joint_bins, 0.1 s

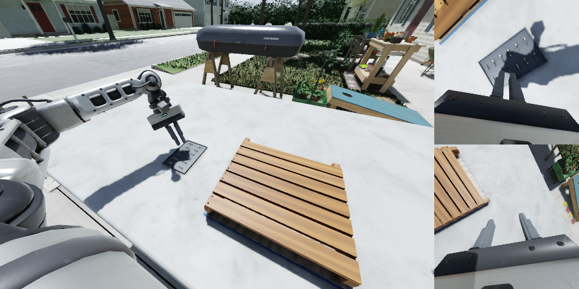R joints 103 59 -64 103 -88 89 -30, 490 -246 301, 56 26 -79, 82 -31 48, 52. L joints 62 73 -58 91 -73 90 -121, 422 354 47, -3 -43 -90, -68 67 -29, 11. Torso joints 259. Base. Head 28 40. Camera 115 40 382, 68 36 -64, 47 -88 0

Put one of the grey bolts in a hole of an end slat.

128 128 128 128 128 128 128 121 127 128 129 121 134 128 134 26 128 128 128 128 128 128
